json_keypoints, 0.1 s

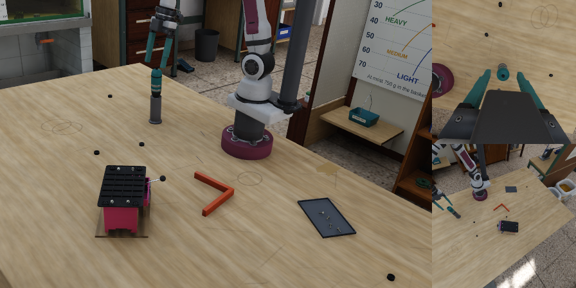R 146 -316 224, 25 3 -97, 15 -99 1, 60. Camera 973 785 699, -63 -60 -49, -72 68 9
{"arm": {"points": [115.3, -320.4, 340.2, 139.7, -276.8, 224.0, 152.0, -355.8, 224.5]}}

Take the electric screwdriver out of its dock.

{"arm": {"points": [115.3, -320.4, 337.2, 139.7, -276.8, 221.0, 152.0, -355.8, 221.5]}}
